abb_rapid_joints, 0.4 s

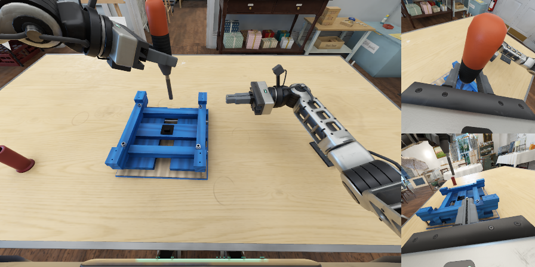R joints 37 28 -29 68 -56 77 -86, 512 -94 132, 1 100 -6, 100 -1 0, 2. L joints 126 55 -122 123 -91 21 20, 470 79 287, 51 -68 -52, -79 -61 1, 36. Torso joints 353. Base. Head 0 52. Camera 115 0 459, 61 0 -79, 0 -100 0
T_ROB_R: MoveAbsJ [37.5,28.0,-29.3,67.7,-55.9,76.9,-85.7], vmax, fine, tool0;
T_ROB_R: g_MoveTo 1.7;
T_ROB_L: MoveAbsJ [125.9,55.5,-121.9,122.7,-90.8,21.0,20.2], vmax, fine, tool0;
T_ROB_L: g_MoveTo 36.2;
Set_torso [353.0];
Set_base [0.0,0.0,0.0];
Set_head [0.1,52.1];

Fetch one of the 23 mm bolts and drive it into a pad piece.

T_ROB_R: MoveAbsJ [37.5,28.2,-29.3,68.0,-55.8,76.8,-85.4], vmax, fine, tool0;
T_ROB_R: g_MoveTo 0.0;
T_ROB_L: MoveAbsJ [121.4,37.5,-117.5,112.2,-96.5,17.5,31.1], vmax, fine, tool0;
T_ROB_L: g_MoveTo 26.2;
Set_torso [351.2];
